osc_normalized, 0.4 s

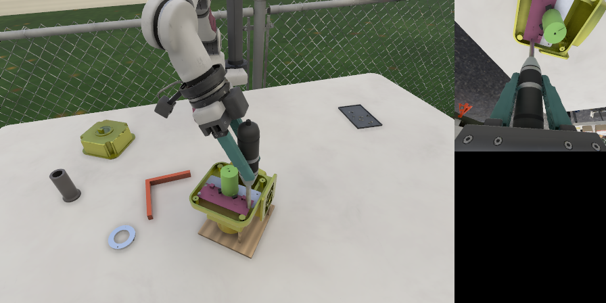R 562 -26 255, 21 39 -90, -87 49 1, 36. Camera 866 -125 561, -74 15 -65, 22 97 -4

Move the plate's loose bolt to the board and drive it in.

[0.000, 0.000, 0.000, 0.000, 0.000, 0.000, 1.00]
